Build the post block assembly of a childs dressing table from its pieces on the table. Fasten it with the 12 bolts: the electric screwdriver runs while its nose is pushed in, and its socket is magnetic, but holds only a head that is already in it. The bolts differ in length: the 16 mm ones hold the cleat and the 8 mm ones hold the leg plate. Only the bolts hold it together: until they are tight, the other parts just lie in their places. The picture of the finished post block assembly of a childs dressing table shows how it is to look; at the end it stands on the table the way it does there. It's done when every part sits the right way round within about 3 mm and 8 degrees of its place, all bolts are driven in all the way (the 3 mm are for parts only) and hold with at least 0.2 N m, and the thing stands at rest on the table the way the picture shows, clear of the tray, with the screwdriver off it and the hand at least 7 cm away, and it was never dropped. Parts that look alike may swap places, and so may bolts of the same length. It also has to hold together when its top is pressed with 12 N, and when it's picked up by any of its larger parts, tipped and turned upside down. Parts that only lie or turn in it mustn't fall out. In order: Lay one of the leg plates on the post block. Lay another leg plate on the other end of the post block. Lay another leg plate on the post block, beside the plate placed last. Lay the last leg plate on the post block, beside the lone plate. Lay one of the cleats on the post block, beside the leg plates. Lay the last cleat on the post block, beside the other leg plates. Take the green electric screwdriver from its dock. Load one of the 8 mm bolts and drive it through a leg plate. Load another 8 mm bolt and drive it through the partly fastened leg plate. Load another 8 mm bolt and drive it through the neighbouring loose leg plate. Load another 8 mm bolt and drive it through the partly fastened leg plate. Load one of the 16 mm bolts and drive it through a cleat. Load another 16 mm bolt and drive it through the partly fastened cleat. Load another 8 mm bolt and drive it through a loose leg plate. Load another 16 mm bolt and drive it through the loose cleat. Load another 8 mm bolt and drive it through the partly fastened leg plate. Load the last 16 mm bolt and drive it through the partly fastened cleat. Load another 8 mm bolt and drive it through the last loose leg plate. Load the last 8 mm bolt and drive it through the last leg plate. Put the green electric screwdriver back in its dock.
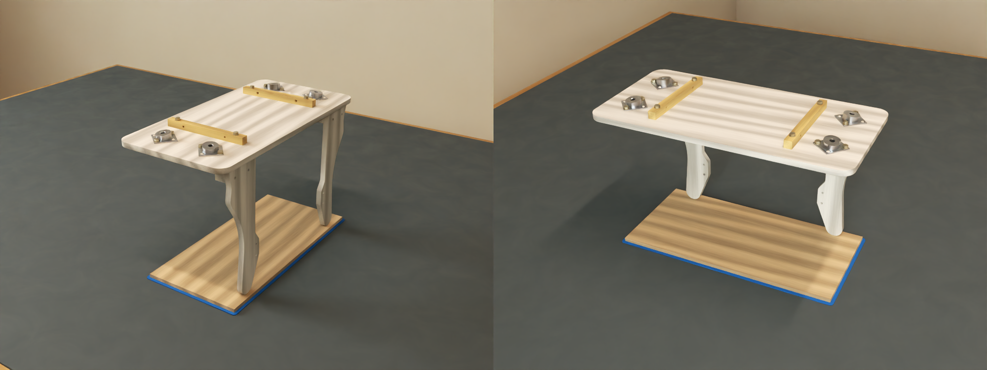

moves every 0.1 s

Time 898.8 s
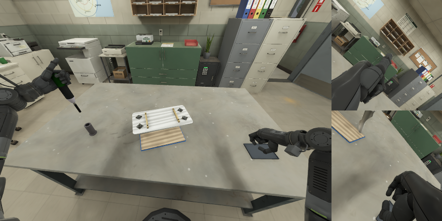C541 R608616316500600499463501593003t518534606i518560608m507544574r490540566l479539560e605617241 L392552375589504546545513412000t565405580i522467564m505465572r489468571l472457576e377586265 E507538

L491540503500486501500e504521480
L496536502500492501500
L499530500
L501522500
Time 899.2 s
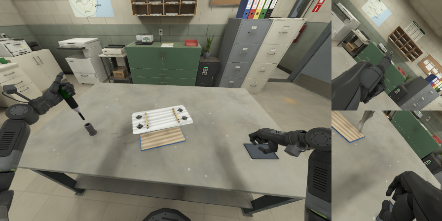C541 R608616316500600499463501593003t518534606i518560608m507544574r490540566l479539560e605617241 L390566376584504555554513417000t565405580i522467564m505465572r489468571l472457576e380595259 E507538

L501513500
L501505499
hold
hold
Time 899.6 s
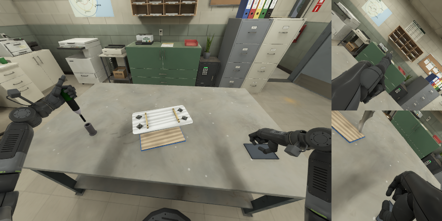C541 R608616316500600499463501593003t518534606i518560608m507544574r490540566l479539560e604617241 L390569376584504555554513417000t565405580i522467564m505465572r489468571l472457576e381598259 E507538

hold
L502498500499500501500
hold
hold
L501497499
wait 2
